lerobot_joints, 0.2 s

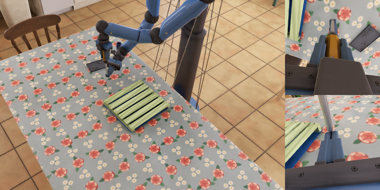R joints 13 -6 56 116 -49 44, 475 -154 89, 85 49 -18, 50 -86 0, 2. L joints -42 33 69 0 -102 58, 486 -148 253, 0 0 -100, 27 -96 0, 29. Torso joints 826. Base. Camera 1132 1090 1414, -41 -54 -74, -81 59 2
{"right_j1.pos": 13.5, "right_j2.pos": -6.4, "right_j3.pos": 55.5, "right_j4.pos": 116.4, "right_j5.pos": -49.4, "right_j6.pos": 43.7, "right_grip.pos": 2, "left_j1.pos": -41.9, "left_j2.pos": 32.9, "left_j3.pos": 69.3, "left_j4.pos": -0.1, "left_j5.pos": -102.5, "left_j6.pos": 57.7, "left_grip.pos": 30, "t1.pos": 825.9, "forward.pos": 0.0, "left.pos": 0.0, "turn_left.pos": 0.0}

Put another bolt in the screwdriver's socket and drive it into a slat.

{"right_j1.pos": 13.5, "right_j2.pos": -6.4, "right_j3.pos": 55.6, "right_j4.pos": 116.4, "right_j5.pos": -49.4, "right_j6.pos": 43.7, "right_grip.pos": 0, "left_j1.pos": -41.9, "left_j2.pos": 32.9, "left_j3.pos": 69.5, "left_j4.pos": -0.1, "left_j5.pos": -102.6, "left_j6.pos": 57.7, "left_grip.pos": 0, "t1.pos": 826.0, "forward.pos": -0.1, "left.pos": 0.0, "turn_left.pos": 0.0}
